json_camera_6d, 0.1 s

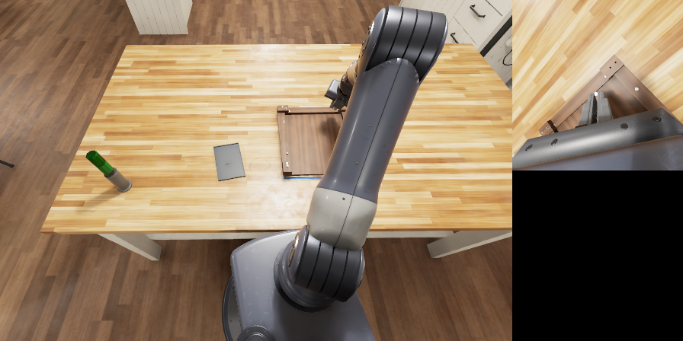R 295 -245 892, 1 11 99, 89 45 -6, 6. Base. Camera 1481, 0 -51 -86
{"arm": {"position": [0.295, -0.245, 0.892], "rotation": [0.453, -0.887, 0.093, 0.892, 0.449, -0.056], "gripper": 0.006}, "base": [0.000, 0.000, 0.000]}

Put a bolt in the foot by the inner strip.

{"arm": {"position": [0.337, -0.259, 0.902], "rotation": [0.337, -0.942, 0.012, 0.936, 0.333, -0.113], "gripper": 0.000}, "base": [0.000, 0.000, 0.000]}
